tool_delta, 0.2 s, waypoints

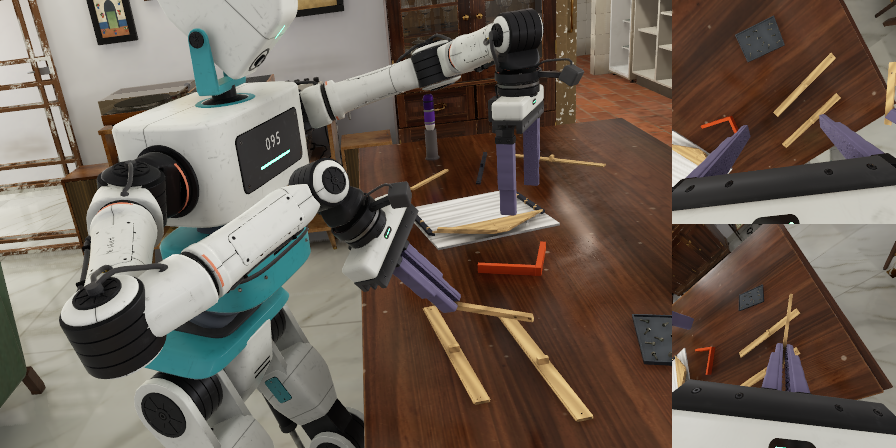R 101 461 813, 60 79 14, -45 47 -76, 6. L 259 390 1017, 0 100 0, -50 0 -86, 128. Base. Camera 663, -5 37 93, 99 13 0

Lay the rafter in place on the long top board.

R499488506501499497494 L495486500500500497500 B500500465
